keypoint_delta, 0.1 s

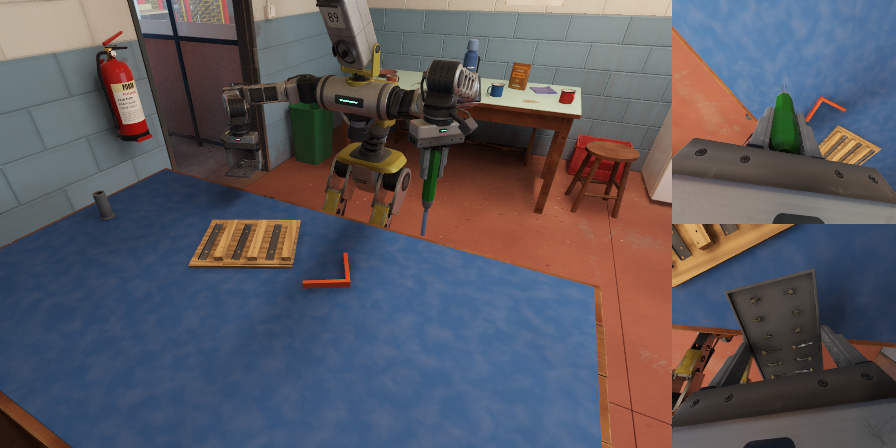R -335 582 1278, 0 100 0, -99 0 16, 96. L 215 384 797, 0 100 0, -97 0 -26, 28. Base. Camera 734, 0 55 84, 100 1 0

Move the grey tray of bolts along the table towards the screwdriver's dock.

R497498506491500500511500499 L489498499528500506475500491 B555497450
